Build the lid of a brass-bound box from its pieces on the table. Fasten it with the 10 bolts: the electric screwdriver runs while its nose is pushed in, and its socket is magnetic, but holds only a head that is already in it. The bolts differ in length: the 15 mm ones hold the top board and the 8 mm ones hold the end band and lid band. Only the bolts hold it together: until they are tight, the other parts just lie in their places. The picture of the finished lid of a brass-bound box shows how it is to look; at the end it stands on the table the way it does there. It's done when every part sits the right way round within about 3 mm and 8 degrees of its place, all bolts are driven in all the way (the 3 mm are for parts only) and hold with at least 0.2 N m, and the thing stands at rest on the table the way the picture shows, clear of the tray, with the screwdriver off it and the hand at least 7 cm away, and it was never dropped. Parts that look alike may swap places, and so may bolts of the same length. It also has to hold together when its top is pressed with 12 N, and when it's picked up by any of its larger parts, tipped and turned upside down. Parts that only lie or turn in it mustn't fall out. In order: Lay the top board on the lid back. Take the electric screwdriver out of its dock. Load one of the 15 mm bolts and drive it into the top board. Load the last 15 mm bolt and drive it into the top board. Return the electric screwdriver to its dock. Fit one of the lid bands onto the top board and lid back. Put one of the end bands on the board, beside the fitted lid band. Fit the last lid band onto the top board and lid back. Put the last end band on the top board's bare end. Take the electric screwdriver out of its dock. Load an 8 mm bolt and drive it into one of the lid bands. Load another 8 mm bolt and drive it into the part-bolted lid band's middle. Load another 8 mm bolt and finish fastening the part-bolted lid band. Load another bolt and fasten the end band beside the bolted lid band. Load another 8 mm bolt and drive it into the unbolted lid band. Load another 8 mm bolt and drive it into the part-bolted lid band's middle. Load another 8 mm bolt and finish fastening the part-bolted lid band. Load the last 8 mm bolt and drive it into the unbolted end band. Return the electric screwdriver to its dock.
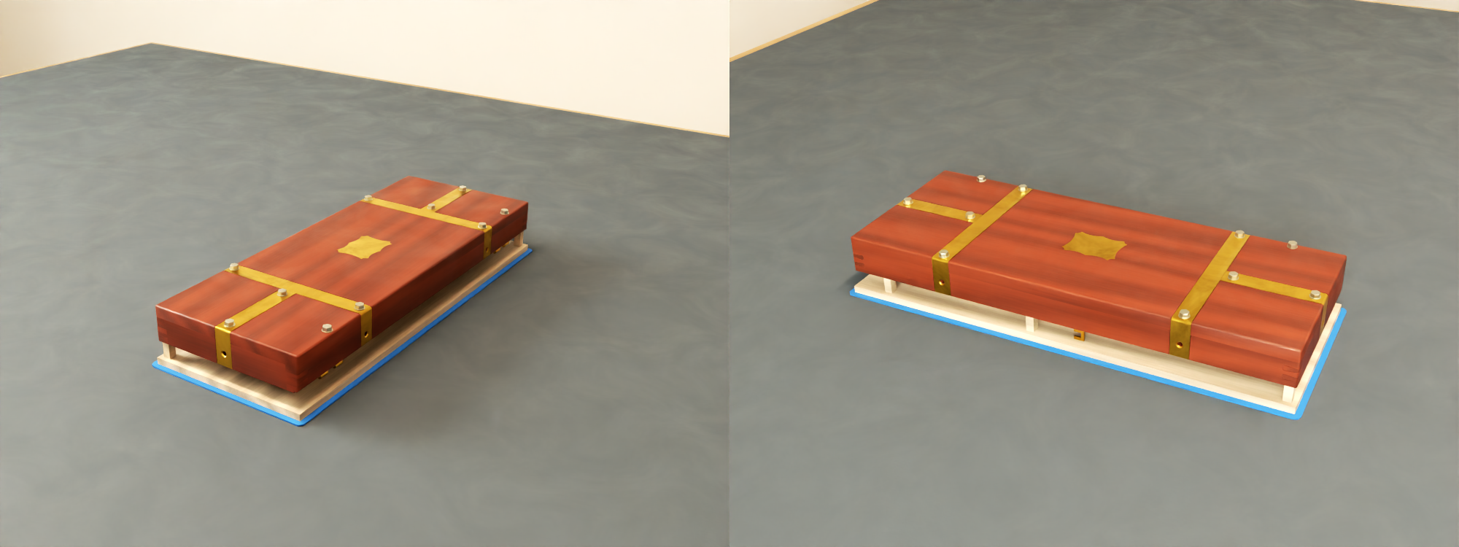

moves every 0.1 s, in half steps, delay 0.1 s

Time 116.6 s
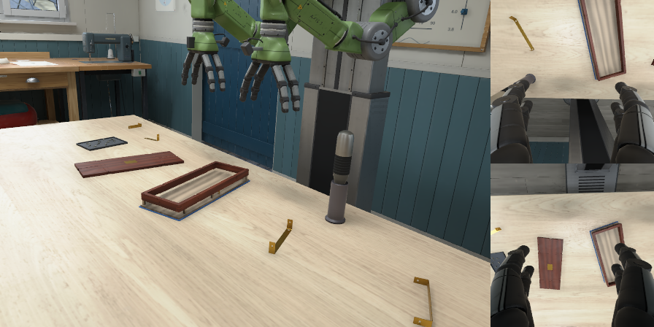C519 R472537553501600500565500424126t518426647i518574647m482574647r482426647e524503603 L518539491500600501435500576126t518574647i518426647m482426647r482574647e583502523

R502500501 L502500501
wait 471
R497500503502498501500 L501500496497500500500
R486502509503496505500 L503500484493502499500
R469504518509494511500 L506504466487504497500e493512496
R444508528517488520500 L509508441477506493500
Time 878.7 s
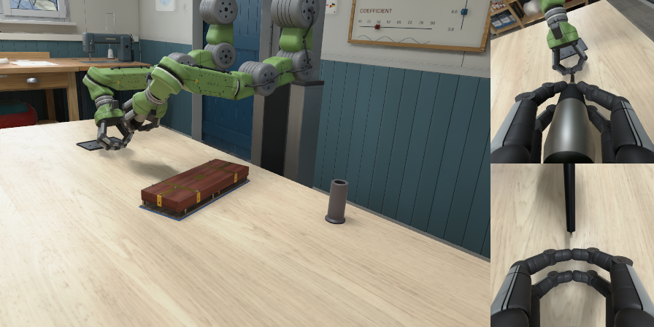C519 R403595565538581455424500435000t518494630i518505630m482506631r482494630e444534634 L425567540448563558584524548012t519514645i518485645m482488644r482512644e514533556

Li509527486m509523488r509477487
Li509527486m509523488r509477487
Li509527486m509523488r509477487
Li509527486m509523488r509477487
Li509527486m509523488r509477487
Li509527486m509523488r509477487
Li509527486m509523488r509477487
Li509527486m509523488r509477487
Li509527486m509523488r509477487
Li509527486m509523488r509477487
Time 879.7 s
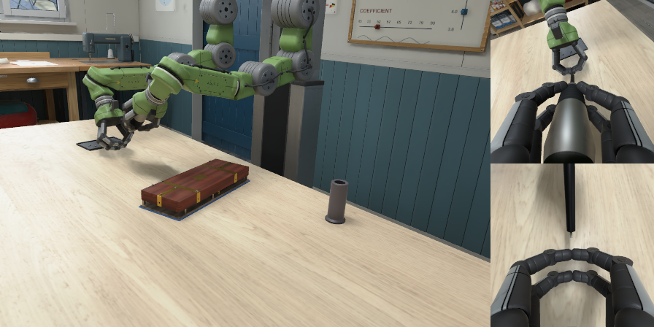C519 R403595565538581455424500435000t518494630i518505630m482506631r482494630e444534634 L425567540448563558584524548012t519514645i518485645m482488644r482512644e514533556

Li509527486m509523488r509477487
Li509527486m509523488r509477487
Li509527486m509523488r509477487
Li509527486m509523488r509477487
Li509527486m509523488r509477487
Li509527486m509523488r509477487
Li509527486m509523488r509477487
Li509527486m509523488r509477487
Li509527486m509523488r509477487
Li509527486m509523488r509477487
Li509527486m509523488r509477487
Li509527486m509523488r509477487
Li509527486m509523488r509477487
Li509527486m509523488r509477487
Li509527486m509523488r509477487
Li509527486m509523488r509477487
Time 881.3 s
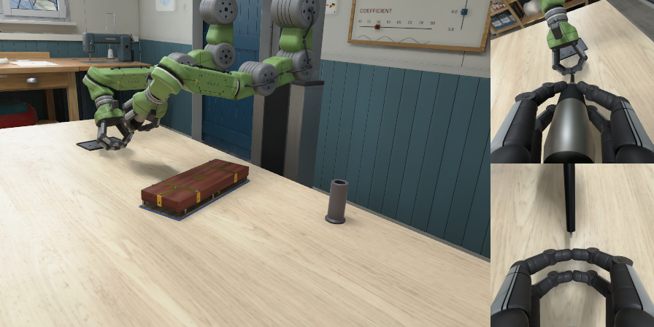C519 R403595565538581455424500435000t518494630i518505630m482506631r482494630e444534634 L425567540448563558584524548012t519514645i518485645m482488644r482512644e514533556

Li509527486m509523488r509477487
L505490497498500499500i509527486m509523488r509477487
L509480489497500497500i509527486m509523488r509477487
L517462475494498498500i509527486m509523488r509477487
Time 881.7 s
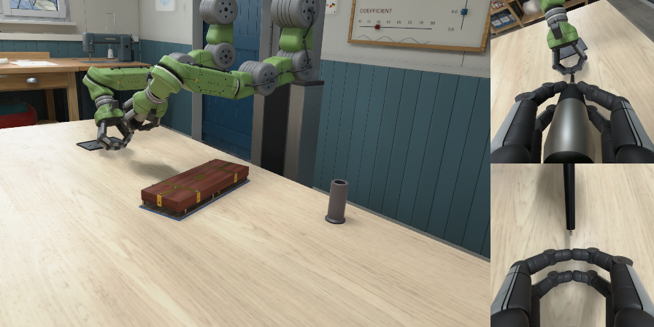C519 R403595565538581455424500435000t518494630i518505630m482506631r482494630e444534634 L426566539449564558584524548012t519514645i518485645m482488644r482512644e514532556

L523446462493498496500i509527486m509523488r509477487
L528436450490500494500i509527486m509523488r509477487
L531436442488500492500i509527486m509523488r509477487
L535442435485498493500i509527486m509523488r509477487
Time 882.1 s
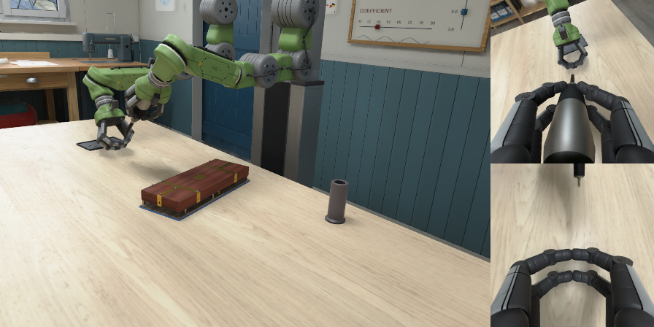C519 R403595565538581455424500435000t518494630i518505630m482506631r482494630e444534634 L431556530451569553585524547012t519514645i518485645m482488644r482512644e514527552

L537452429485498493500i509527486m509523488r509477487
L540466426485498493500i509527486m509523488r509477487
L541480422484498491500i509527486m509523488r509477487
L543490423482498490500i509527486m509523488r509477487
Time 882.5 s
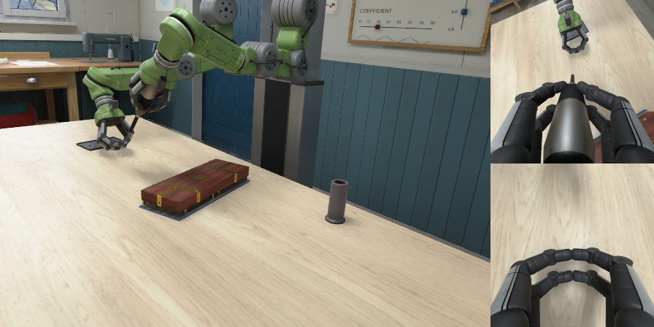C519 R403595565538581455424500435000t518494630i518505630m482506631r482494630e444534634 L439548514454577544585524546012t519514645i518485645m482488644r482512644e513518546

L544494425482498490500i509527486m509523488r509477487
L544494425482498490500i509527486m509523488r509477487e497490463
L544492425482498490500i509527486m509523488r509477487
L543492426482498490500i509527486m509523488r509477487
